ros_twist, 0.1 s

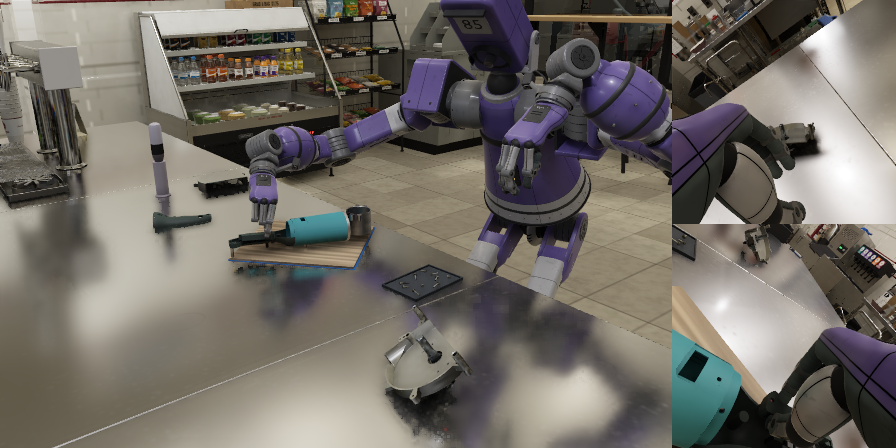R 565 -354 56, 20 5 -98, 67 72 18, 3, tips 17 34 124, 16 59 125, 7 45 63, -10 43 56. L 510 229 261, 0 0 -100, -98 17 0, 32, tips 15 -23 124, 24 -70 126, 7 -70 125, -10 -40 66. Base. Camera 1498 651 572, -72 -61 -34, -64 77 -2

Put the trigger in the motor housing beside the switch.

right_twist: {linear: {x: -0.007, y: 0.003, z: -0.005}, angular: {x: 0.00, y: 0.00, z: 0.00}}
right_gripper: {position: 0.000}
right_thumb: {thumb_x: 0.000, thumb_y: 0.000, thumb_z: 0.000}
right_index: {index_x: 0.000, index_y: 0.000, index_z: 0.000}
right_middle: {middle_x: 0.000, middle_y: 0.000, middle_z: 0.000}
right_ring: {ring_x: 0.000, ring_y: 0.000, ring_z: 0.000}
left_twist: {linear: {x: 0.000, y: 0.000, z: 0.000}, angular: {x: 0.00, y: 0.00, z: 0.00}}
left_gripper: {position: 0.032}
left_thumb: {thumb_x: 0.000, thumb_y: 0.000, thumb_z: 0.000}
left_index: {index_x: 0.000, index_y: 0.000, index_z: 0.000}
left_middle: {middle_x: 0.000, middle_y: 0.000, middle_z: 0.000}
left_ring: {ring_x: 0.000, ring_y: 0.000, ring_z: 0.000}
cmd_vel: {linear: {x: 0.000, y: 0.000}, angular: {z: 0.00}}
